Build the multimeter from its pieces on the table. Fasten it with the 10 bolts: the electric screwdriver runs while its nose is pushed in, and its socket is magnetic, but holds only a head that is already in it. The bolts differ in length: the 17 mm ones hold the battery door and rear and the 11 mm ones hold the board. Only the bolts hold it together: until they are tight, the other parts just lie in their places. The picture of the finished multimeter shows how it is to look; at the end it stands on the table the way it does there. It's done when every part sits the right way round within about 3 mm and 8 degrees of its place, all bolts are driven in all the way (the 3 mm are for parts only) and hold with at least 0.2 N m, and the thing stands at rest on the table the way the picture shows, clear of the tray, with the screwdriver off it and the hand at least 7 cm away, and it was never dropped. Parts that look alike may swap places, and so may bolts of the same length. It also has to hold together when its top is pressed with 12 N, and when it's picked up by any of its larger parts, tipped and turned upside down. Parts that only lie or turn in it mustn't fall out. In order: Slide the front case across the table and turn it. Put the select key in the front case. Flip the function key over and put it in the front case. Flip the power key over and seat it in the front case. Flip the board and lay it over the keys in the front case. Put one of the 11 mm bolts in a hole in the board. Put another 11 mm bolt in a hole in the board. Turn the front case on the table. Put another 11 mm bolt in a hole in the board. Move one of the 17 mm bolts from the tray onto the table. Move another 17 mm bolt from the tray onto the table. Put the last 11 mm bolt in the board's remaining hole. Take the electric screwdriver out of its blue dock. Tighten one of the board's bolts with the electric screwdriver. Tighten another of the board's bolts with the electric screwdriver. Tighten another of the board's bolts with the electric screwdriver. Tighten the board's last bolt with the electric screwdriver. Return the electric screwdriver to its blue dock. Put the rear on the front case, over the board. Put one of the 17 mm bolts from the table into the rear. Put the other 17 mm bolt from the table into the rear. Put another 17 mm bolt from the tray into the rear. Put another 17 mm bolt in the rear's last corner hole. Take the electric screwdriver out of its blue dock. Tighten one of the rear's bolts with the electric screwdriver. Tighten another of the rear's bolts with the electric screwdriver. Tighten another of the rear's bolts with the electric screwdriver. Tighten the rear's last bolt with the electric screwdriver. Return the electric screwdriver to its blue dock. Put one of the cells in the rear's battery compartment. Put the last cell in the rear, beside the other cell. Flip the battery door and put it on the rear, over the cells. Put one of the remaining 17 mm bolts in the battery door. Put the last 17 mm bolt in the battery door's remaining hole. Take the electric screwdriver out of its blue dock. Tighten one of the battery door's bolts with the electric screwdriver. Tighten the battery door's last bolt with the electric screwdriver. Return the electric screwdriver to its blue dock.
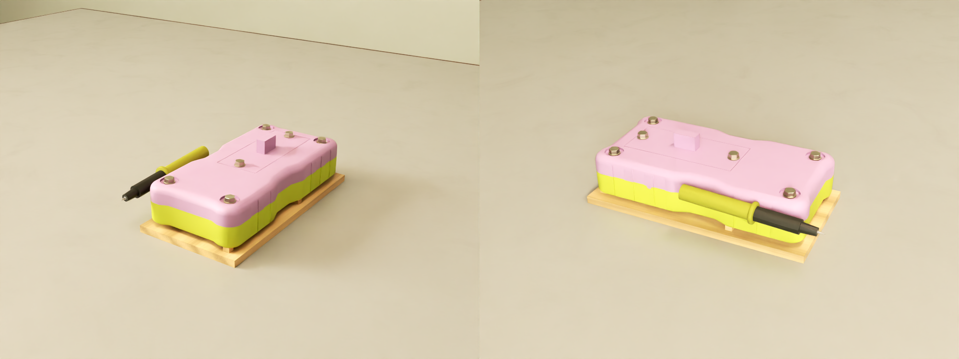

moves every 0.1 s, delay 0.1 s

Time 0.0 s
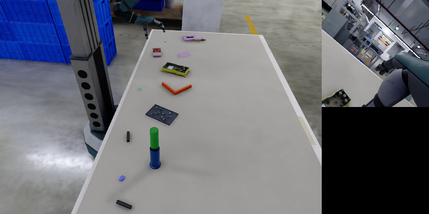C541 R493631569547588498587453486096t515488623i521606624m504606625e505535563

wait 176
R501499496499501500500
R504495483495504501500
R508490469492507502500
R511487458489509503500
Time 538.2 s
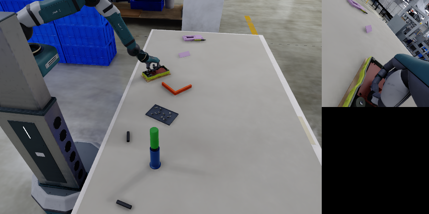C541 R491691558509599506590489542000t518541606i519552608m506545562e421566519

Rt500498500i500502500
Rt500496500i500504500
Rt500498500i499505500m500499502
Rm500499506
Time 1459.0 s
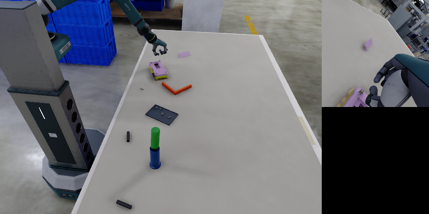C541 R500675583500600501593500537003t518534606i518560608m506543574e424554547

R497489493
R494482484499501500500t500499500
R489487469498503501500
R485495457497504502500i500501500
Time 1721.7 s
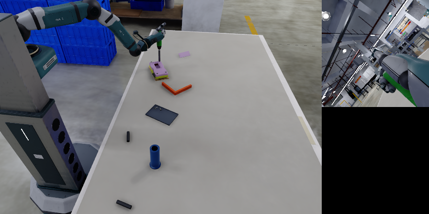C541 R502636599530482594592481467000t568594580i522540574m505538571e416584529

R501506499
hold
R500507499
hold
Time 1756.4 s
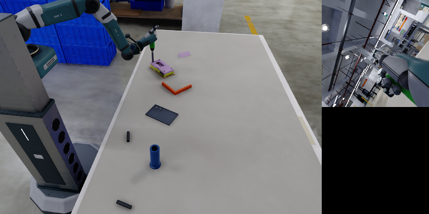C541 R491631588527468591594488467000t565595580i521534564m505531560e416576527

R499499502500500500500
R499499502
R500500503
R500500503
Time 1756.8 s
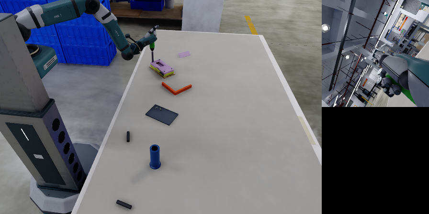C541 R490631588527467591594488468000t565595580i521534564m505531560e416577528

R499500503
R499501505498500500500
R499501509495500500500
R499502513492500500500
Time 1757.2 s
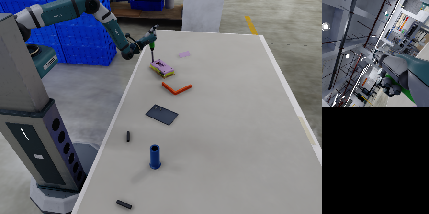C541 R490632590527470592594487468000t565595580i521534564m505531560e416577528

R499503514491500500500
R500503513491500500500
R500503510493500500500
R500502506495500500500
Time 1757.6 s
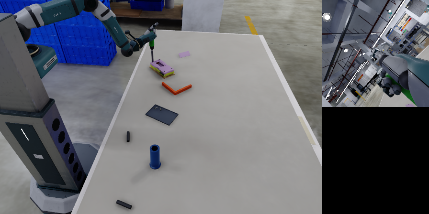C541 R490633596527481594594483470000t565595580i521534564m505531560e414575530

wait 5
R500501500
R500502500
R500503500
R500503500
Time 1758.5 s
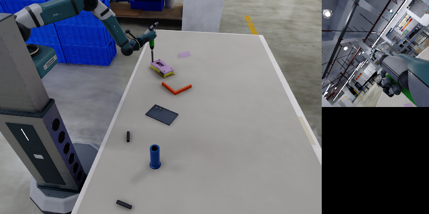C541 R490634597527484595594482470000t565595580i521534564m505531560e414574530

R500503500
R500503500
hold
R500504500
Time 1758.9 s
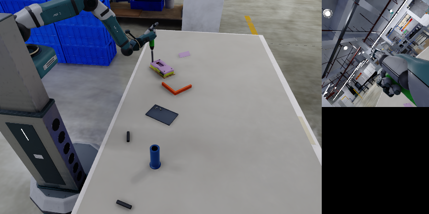C541 R490634597527484595594482470000t565595580i521534564m505531560e414574530

hold
hold
R501503499
hold
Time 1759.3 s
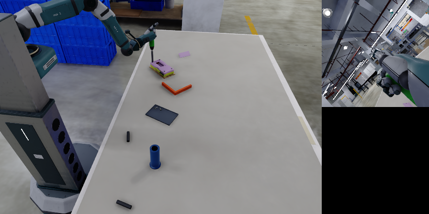C541 R490635597527485595594482470000t565595580i522534564m505531560e414574530

hold
hold
hold
hold
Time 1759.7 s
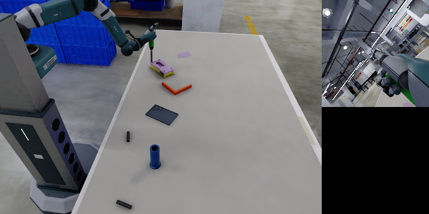C541 R490635597527485595594482470000t565595580i522534564m505530560e414574530

hold
hold
R500504499
hold
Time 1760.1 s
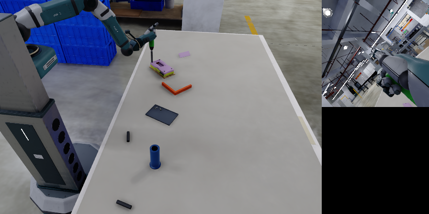C541 R490635597527485595594482470000t565595580i522534564m505531560e414574530

hold
R500504500
R500505500
hold
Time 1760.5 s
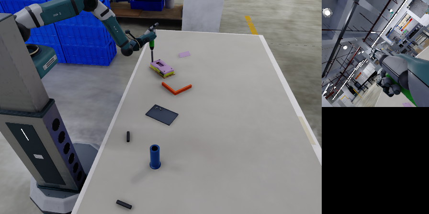C541 R490635597527485595594482470000t565595580i522534564m505531560e414575530

hold
R500506499
hold
R501506499
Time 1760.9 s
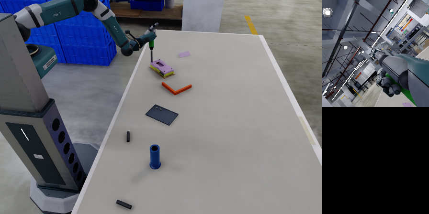C541 R490635597527485595594482470000t565595580i522534564m506531560e414575530

R501507499
hold
R500508498
hold
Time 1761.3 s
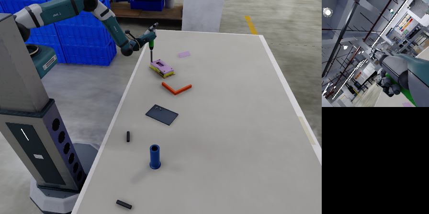C541 R490635597527486595594481470000t565595580i522534564m506531560e414575530

hold
R501509499
hold
R502507499
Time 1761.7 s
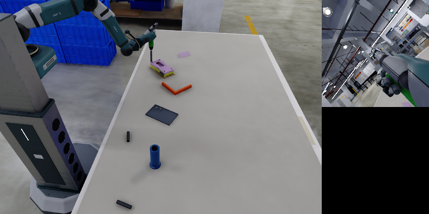C541 R489636597528486595594482470000t565595580i522534564m506530560e414575530

hold
R500508498
hold
R501509498
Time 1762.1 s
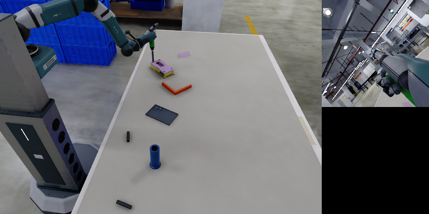C541 R490636598527486595594481470000t565595580i522534565m505531560e414575530

hold
hold
R502509497
R503509496
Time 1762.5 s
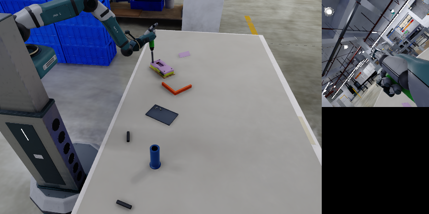C541 R489636598527487595593480470000t565595580i521534565m505531559e414575531

R503510496
hold
hold
hold
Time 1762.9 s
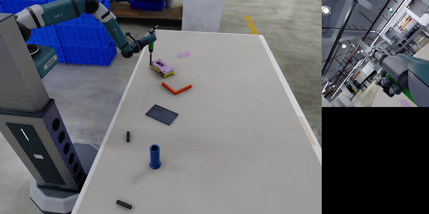C541 R490639597528486595594483470000t565595580i522534565m506530559e414577530

hold
R500500501501500499500
hold
hold
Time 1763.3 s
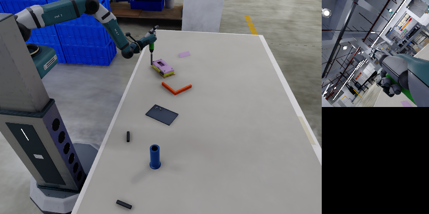C541 R490639597527484595594482470000t565595580i522534565m505530559e414578530

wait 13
R499501501
R499502501
hold
hold
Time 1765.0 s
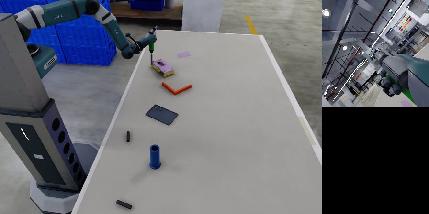C541 R490639597527484595594482470000t565595580i522534565m505530559e414579530

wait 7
R499500502
R499502502
hold
hold
R500499501
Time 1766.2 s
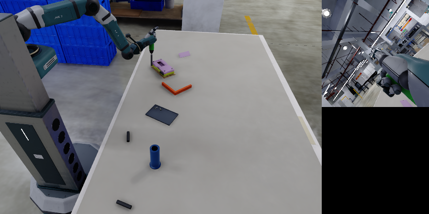C541 R490640597527484595594482470000t565595580i522534565m505530559e414580531

hold
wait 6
R499501502
R499502502
R499502502
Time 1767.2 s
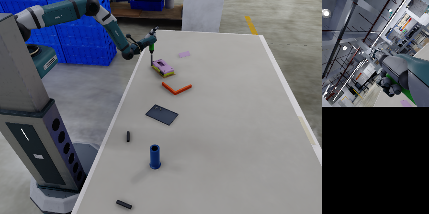C541 R490640597528484595594483470000t565595580i522534565m505530559e415580530

hold
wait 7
R499500501
R499502501
hold
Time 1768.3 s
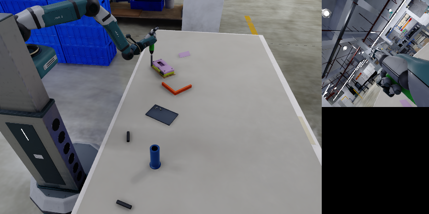C541 R490641597527484595594482470000t565595580i522534565m505530559e415580531

R499501502
hold
hold
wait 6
R500501501
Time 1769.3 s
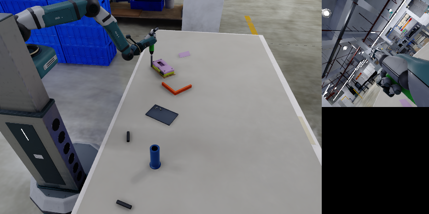C541 R490642597527484595594482470000t565595580i522534565m505530559e415581531

R500502501
hold
hold
hold
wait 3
